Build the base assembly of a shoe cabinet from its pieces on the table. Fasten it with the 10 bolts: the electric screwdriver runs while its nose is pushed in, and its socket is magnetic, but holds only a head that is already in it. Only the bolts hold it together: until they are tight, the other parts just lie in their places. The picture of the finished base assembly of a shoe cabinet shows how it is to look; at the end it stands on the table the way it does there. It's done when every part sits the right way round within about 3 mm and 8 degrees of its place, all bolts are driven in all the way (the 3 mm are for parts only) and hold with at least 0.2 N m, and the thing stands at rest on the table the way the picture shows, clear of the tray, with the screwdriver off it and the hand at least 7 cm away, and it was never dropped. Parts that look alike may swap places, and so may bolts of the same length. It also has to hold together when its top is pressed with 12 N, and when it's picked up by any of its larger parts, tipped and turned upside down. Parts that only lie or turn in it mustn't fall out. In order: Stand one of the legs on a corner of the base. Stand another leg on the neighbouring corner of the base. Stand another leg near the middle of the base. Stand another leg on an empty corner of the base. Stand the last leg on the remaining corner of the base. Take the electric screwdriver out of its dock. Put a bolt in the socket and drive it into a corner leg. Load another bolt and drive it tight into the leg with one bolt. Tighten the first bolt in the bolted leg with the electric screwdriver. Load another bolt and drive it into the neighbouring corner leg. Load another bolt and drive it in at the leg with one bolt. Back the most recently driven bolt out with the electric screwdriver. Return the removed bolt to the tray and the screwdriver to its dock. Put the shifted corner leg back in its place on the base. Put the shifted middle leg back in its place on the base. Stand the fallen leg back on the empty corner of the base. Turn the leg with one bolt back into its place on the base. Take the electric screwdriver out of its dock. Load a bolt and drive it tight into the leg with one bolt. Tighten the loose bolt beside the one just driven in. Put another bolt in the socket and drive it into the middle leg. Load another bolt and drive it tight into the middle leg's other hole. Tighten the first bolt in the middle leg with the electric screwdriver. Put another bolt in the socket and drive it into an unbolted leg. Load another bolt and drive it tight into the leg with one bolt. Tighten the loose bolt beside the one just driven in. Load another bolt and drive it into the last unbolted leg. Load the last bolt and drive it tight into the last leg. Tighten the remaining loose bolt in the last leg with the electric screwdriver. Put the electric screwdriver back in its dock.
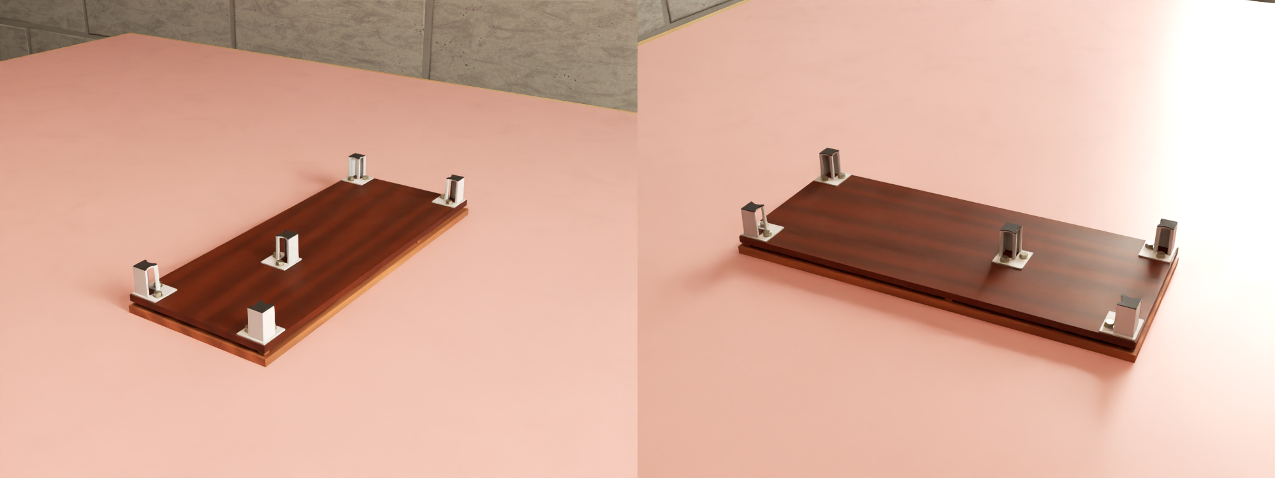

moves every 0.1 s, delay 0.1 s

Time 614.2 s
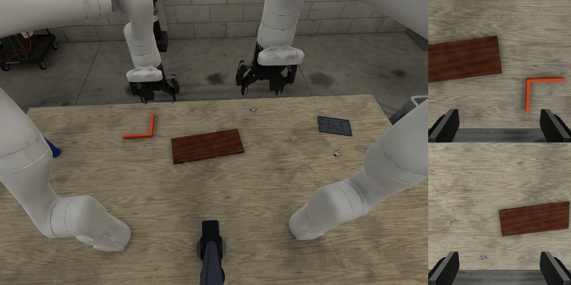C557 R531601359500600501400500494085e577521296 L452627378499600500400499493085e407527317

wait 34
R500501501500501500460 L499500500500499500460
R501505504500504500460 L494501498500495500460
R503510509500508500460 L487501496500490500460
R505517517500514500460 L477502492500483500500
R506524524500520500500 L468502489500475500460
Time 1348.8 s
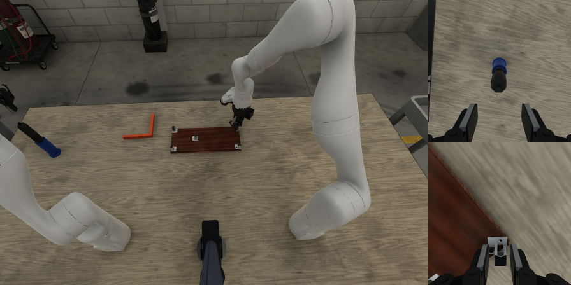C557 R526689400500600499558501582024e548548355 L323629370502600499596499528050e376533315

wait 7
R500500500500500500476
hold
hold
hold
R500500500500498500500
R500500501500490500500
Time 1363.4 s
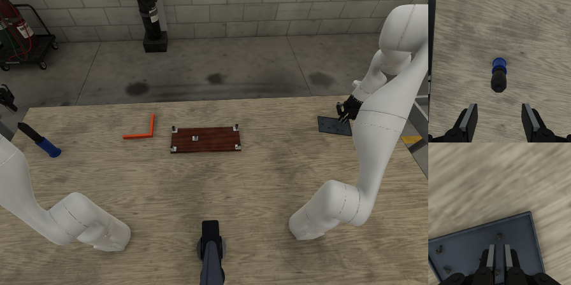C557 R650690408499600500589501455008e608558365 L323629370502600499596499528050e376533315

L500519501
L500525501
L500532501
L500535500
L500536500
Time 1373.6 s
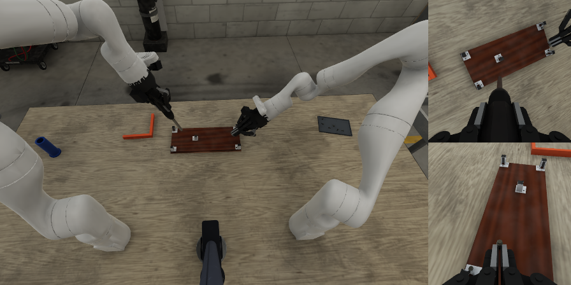C557 R520680383426565483477500597002e624571367 L458631376533594506589471466028e406523302

L555499503504507496500
L554499503504506496500
L551501503504506497500
L546505502503505497500
L540508502503504497500
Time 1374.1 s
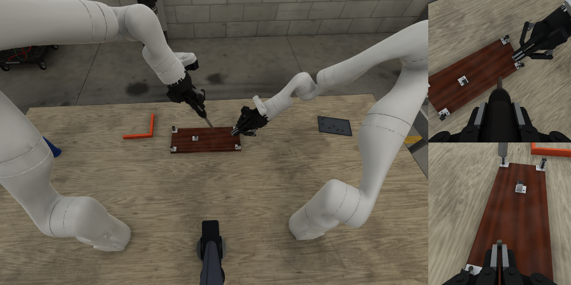C557 R520680383426565483477500597002e624570367 L486631377539592507583469454028e410526313

L529511503502503498500
L519512503
L509510504
L504507502
L501503501
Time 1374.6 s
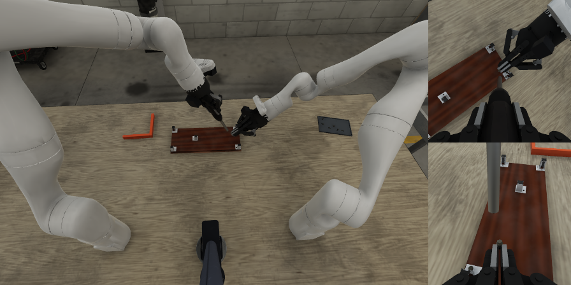C557 R520680383426565483477500597002e624571367 L498637378541591508581468450028e416529322

hold
hold
hold
L500499500
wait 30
L500500500
L501501501
L502503502
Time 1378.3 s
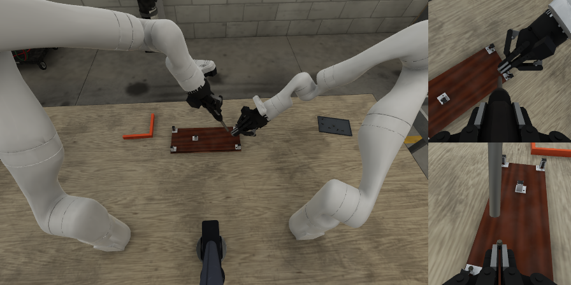C557 R520680383426565483477500597002e624571367 L498638378541591508581468450028e416529322

L503505502
L504506502
L504507503
L504507503501500500500
L505507503
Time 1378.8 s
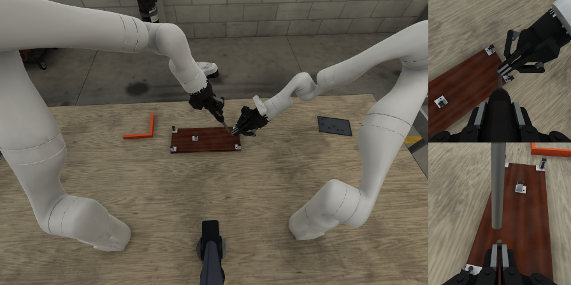C557 R520680383426565483477500597002e624571367 L500641379541591508581468450028e418530325

L505506501
R500499500 L503504501
hold
L501501500
L501501500
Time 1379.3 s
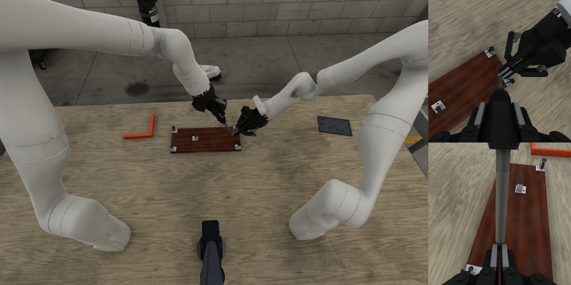C557 R520680383426565483477500597002e624570367 L502644380541591508581468450028e419531328

L501501500
R500500500 L501501500502505500500
L501501499506515501500
L501501499509522502500
L500500499510524502500
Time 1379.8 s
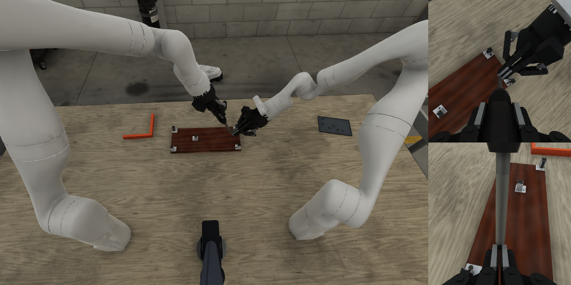C557 R520680383426565483477500597002e624570367 L502644380541591508575471441028e419532329

L500500500511524502500
L500500500511524502500
L501500500510522503500
L501500500507517502500
L501500500503506501500
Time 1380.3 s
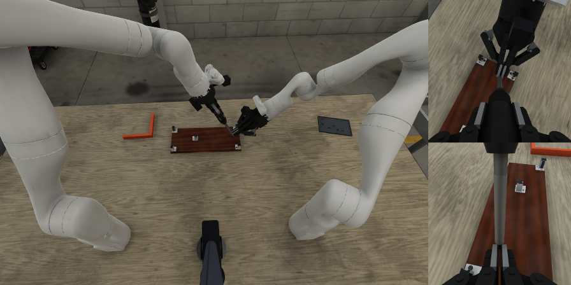C557 R520680383426565483477500597002e624570367 L503644380541591508543489410028e415533332

L500500501496491499500
L499500501491479498500
L499501502490475497500
L500501501490475498500
L500501501490475498500
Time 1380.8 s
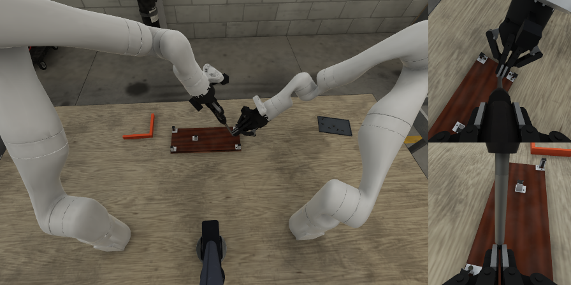C557 R520680383426565483477500597002e624570367 L502645380541591507557480420028e416533331

L499500501490475498500
L499500501490476498500
L499501501490476498500
L499501501490475497500
L499501500490475498500
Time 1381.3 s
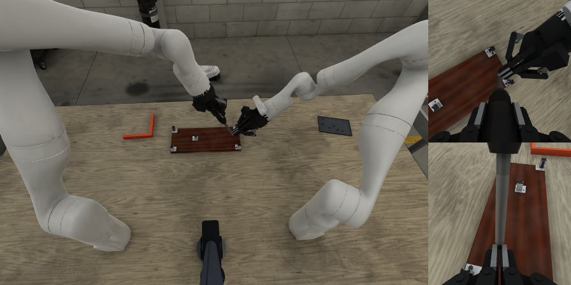C557 R520680383426565483477500597002e624570367 L502645380542591508584465459028e420532328

L500500501489476498500
L499500501492481498500
L500500501496490499500
hold
hold
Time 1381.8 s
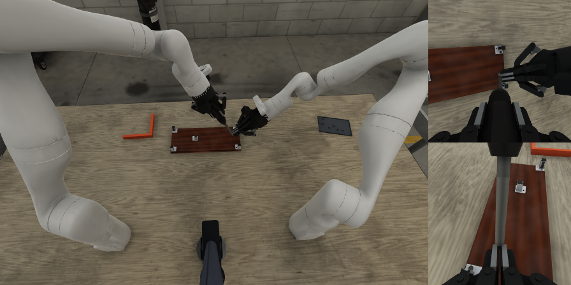C557 R520680383426565483477500597002e624570367 L502645380542590508591458498028e423531326

hold
L499500500
hold
hold
hold
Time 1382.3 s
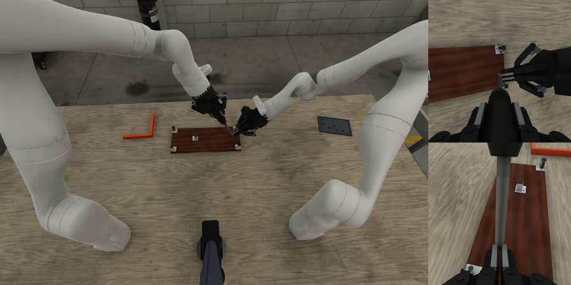C557 R520680383426565483477500597002e624570367 L501645380542590508591458497028e423531326

hold
hold
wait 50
R500500500500500500514
R500500500500500500507
hold
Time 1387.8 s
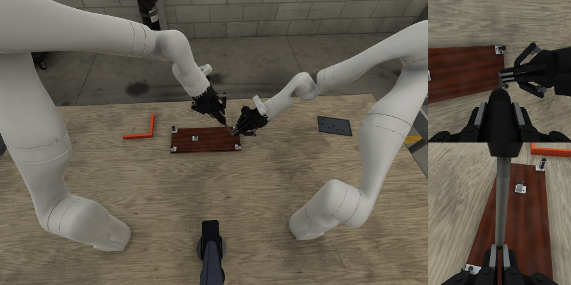C557 R520680383426565483477500597016e624570367 L501646381542590508591458497028e423531326

hold
hold
hold
R501500500 L500498500
R503499501 L499497500
R505498502 L499494501
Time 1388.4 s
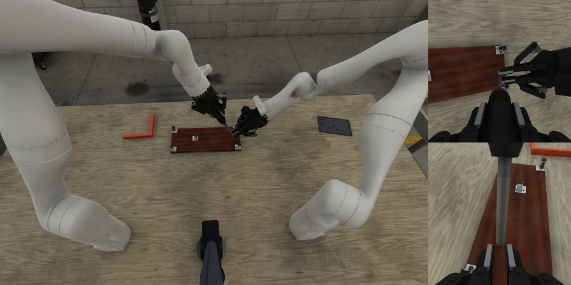C557 R520680383426565482477500597013e624570366 L501645381542591508591458497028e423531325

R508497503500502502500 L500493503499499502500
R511499502500504504500 L503492506499499504500
R511503501499507507500 L509494511498499507500
R509507501499509509500 L514496516497499509500
R507513500498510510500 L520498520497498512500
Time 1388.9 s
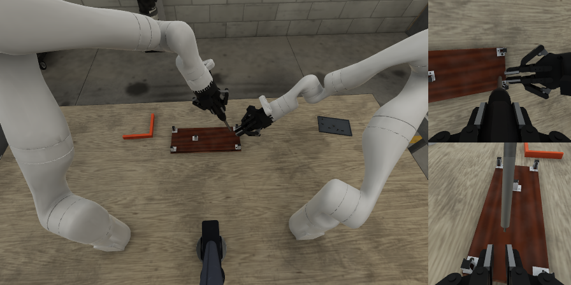C557 R524679384422561487482499598013e633574364 L503642383536593508593464499028e426532326

R504516500499508509500e533543496 L522501522497498513500
R502518499499505505500 L523501521497498512500
R501517500 L521502522497498511500
R500513499 L521502520498498510500
R501510500 L518504517498499510500
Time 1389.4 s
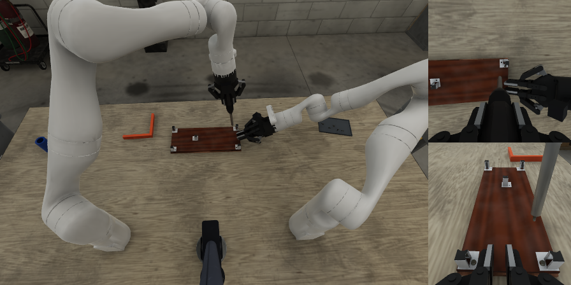C557 R527687384414551495494500600013e646593362 L513642394515599502599485504028e447545339

R500506500 L514506514499499508500
R500503500 L510508512499499506500
R500503500500500500500 L507510508500499504500
L505510504
L502508501500500500500
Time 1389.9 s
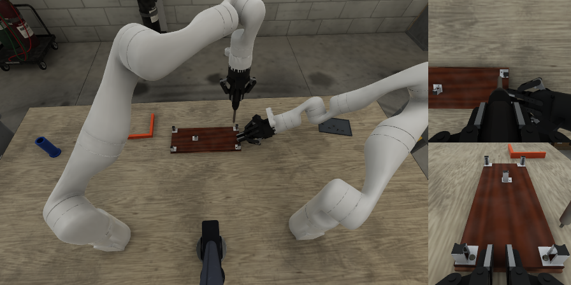C557 R527690384414550495494499600013e647596363 L520646401501600500600499507028e464561347

L500505501
hold
L500500500
hold
hold
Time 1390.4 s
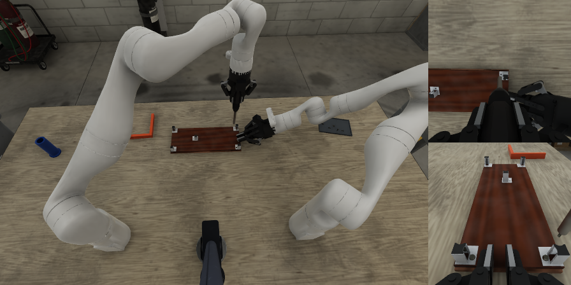C557 R527690384414550495494499600013e647596363 L521649402501600499600499507028e464562348

hold
hold
hold
hold
hold
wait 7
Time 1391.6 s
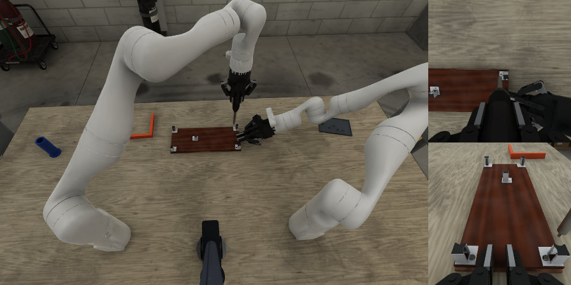C557 R527690384414550495494499600013e647596363 L521648402501600500600499507028e464562348

hold
hold
hold
hold
hold
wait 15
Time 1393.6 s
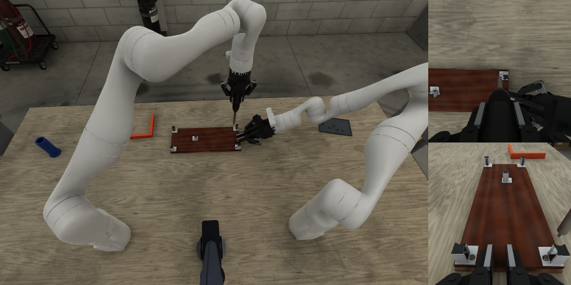C557 R527690384414550495494499600013e647596363 L521648402501600500600499507028e464562348

hold
hold
hold
hold
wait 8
L500501500
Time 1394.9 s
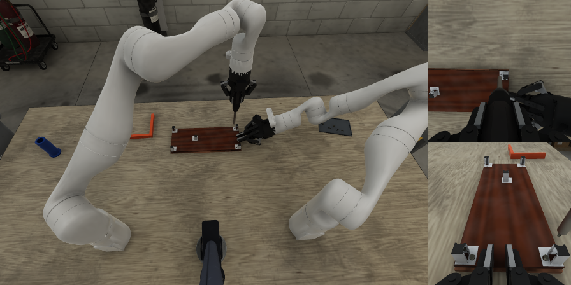C557 R527690384414550495494499600013e647596363 L521648402501600500600499507028e464562348

L500503500
L500505499
L500506499
L501507500
L501507500
